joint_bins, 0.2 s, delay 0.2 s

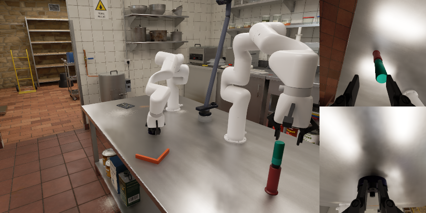R joints 59 45 -16 83 1 79 -23, 440 27 45, -18 -43 -88, 92 -38 0, 22. L joints 2 0 -62 112 1 68 -39, 303 737 254, 0 0 -100, 34 -94 0, 56. Camera 1022 1076 584, -48 -82 -31, -86 51 -2

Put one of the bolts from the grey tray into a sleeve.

130 107 121 153 130 123 122 62 128 128 128 128 128 128 128 162
